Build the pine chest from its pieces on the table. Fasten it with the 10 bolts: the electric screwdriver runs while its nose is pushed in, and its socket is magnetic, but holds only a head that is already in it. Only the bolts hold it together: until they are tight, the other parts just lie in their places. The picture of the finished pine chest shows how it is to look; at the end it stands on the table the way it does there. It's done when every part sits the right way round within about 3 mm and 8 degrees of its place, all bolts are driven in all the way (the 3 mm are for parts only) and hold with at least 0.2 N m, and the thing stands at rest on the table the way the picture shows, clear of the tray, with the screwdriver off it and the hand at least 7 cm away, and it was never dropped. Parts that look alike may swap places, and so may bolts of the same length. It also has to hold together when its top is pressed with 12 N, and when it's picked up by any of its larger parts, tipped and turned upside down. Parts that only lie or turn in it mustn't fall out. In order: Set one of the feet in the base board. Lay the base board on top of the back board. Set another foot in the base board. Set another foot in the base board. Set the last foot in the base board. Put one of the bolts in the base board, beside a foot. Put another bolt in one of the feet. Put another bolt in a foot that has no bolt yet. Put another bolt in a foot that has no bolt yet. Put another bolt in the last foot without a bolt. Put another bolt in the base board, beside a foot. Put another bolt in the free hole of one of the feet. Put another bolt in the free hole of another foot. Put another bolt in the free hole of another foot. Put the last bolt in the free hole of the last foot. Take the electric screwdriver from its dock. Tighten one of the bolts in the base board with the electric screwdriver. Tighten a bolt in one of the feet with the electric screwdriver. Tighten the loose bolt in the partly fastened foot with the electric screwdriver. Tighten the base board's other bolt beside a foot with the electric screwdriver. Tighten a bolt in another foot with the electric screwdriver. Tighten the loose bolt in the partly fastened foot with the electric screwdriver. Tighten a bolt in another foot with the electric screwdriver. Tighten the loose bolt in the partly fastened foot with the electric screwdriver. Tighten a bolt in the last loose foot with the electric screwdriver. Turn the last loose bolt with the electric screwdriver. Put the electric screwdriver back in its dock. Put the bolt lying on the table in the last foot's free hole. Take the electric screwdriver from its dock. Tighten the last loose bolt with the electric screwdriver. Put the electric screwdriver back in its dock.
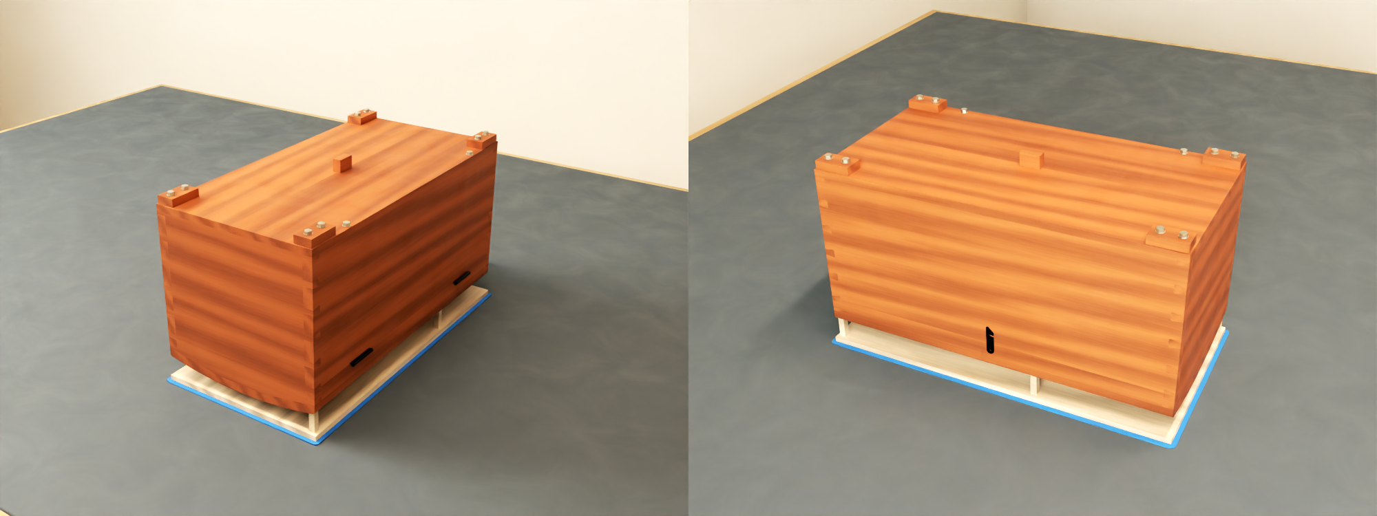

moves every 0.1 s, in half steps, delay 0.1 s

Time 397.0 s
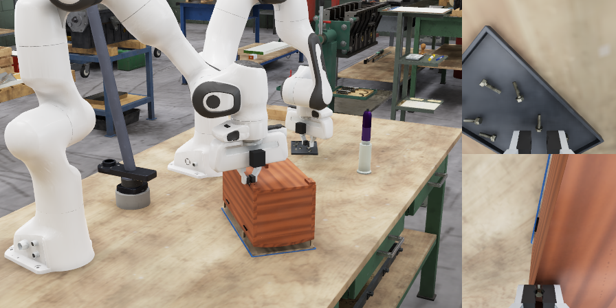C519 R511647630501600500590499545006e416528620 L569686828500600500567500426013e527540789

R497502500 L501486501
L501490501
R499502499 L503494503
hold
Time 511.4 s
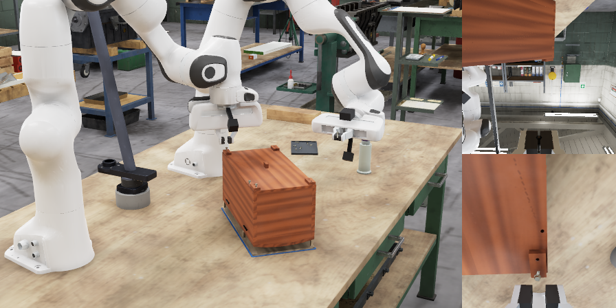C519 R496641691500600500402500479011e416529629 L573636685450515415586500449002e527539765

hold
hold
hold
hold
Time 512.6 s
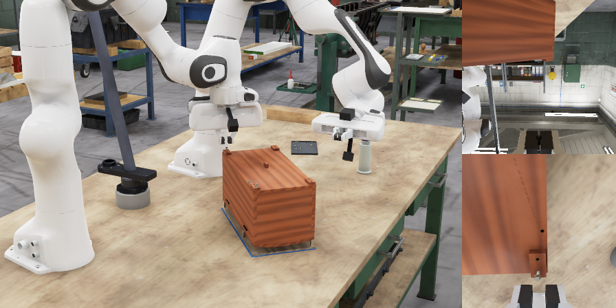C519 R496641691500600500402500479011e416529629 L573636685450515415586500449002e527539765

hold
hold
hold
hold
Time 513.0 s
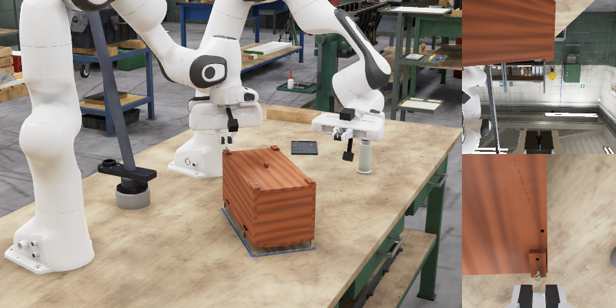C519 R496641691500600500402500479011e416529629 L573636685450515415586500449002e527539765

hold
hold
hold
hold
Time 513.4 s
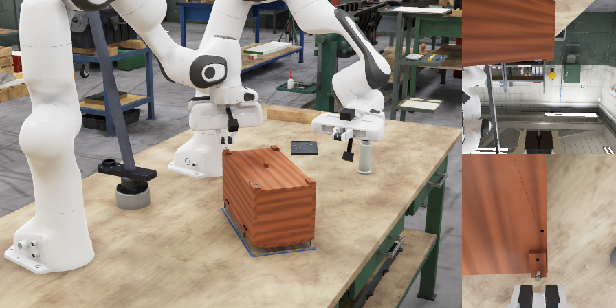C519 R496641691500600500402500479011e416529629 L573636685450515415586500449002e527539765

hold
hold
hold
hold
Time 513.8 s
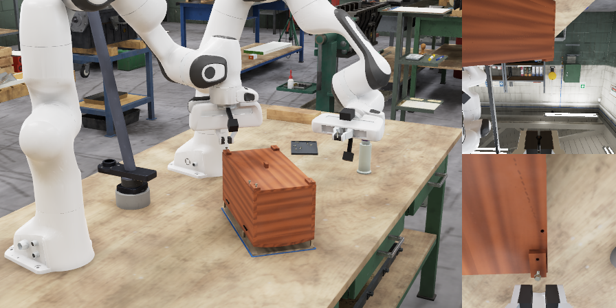C519 R496641691500600500402500479011e416529629 L573636685450515415586500449002e527539765

hold
hold
hold
hold
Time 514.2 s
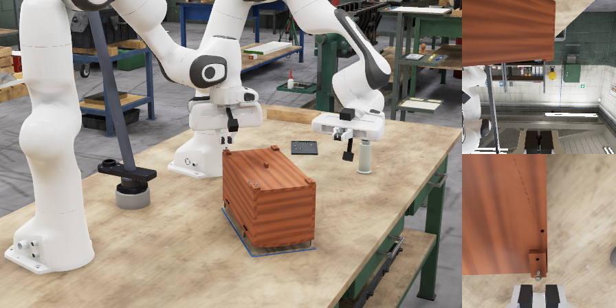C519 R496641691500600500402500479011e416529629 L573636685450515415586500449002e527539765

hold
hold
hold
hold
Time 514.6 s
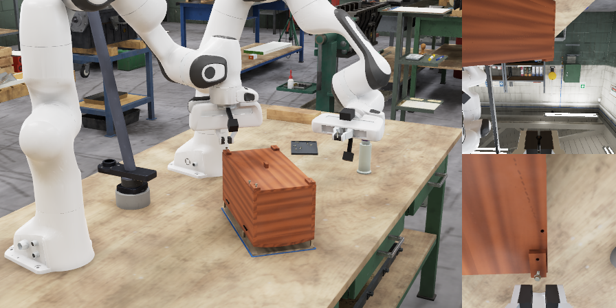C519 R496641691500600500402500479011e416529629 L573636685450515415586500449002e527539765

hold
hold
hold
hold
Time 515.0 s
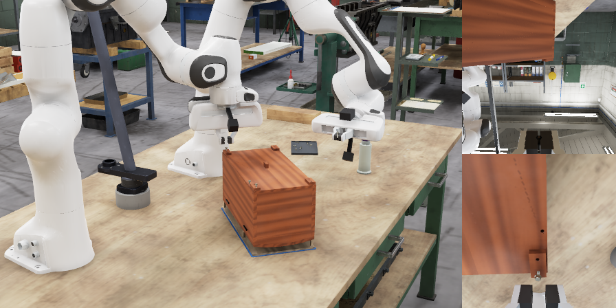C519 R496641691500600500402500479011e416529629 L573636685450515415586500449002e527539765

hold
hold
hold
hold
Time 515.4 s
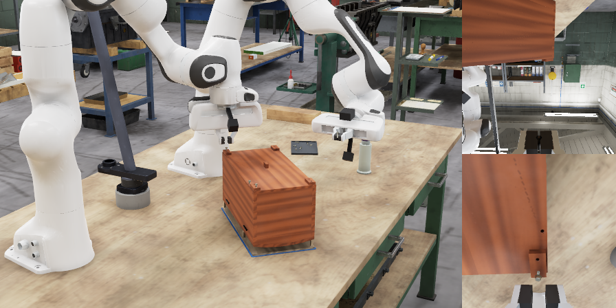C519 R496641691500600500402500479011e416529629 L573636685450515415586500449002e527539765

hold
hold
R500500500500496500505
R500502500500482500500
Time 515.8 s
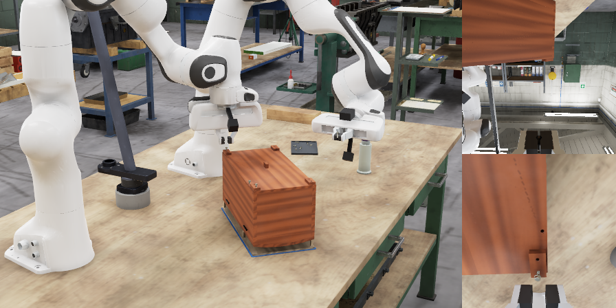C519 R496641691500600500403500478012e416529629 L573636685450515415586500449002e527539765

R500504500500460500500
R500506500500432500497
R500506500500410500500
R501506501500398500500
